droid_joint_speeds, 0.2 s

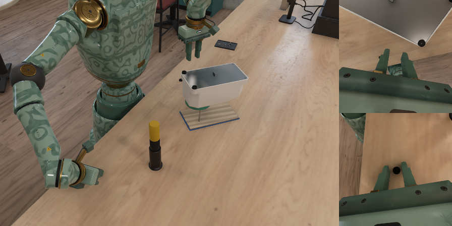R joints 54 81 -73 59 -83 107 10, 343 -552 18, -12 63 -77, 98 19 0, 28. L joints 117 1 -93 88 140 -108 92, 444 -65 234, 0 1 -100, -48 -88 -1, 28. Torso joints 245. Base. Camera 835 -935 786, -37 65 -66, 87 50 1

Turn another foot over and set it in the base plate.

[0.00, -0.02, 0.00, -0.03, -0.01, 0.01, -0.01, 0.74, 0.00, 0.00, 0.00, -0.01, 0.00, 0.00, 0.00, 0.74, 0.000, 0.000, 0.000, 0.00]
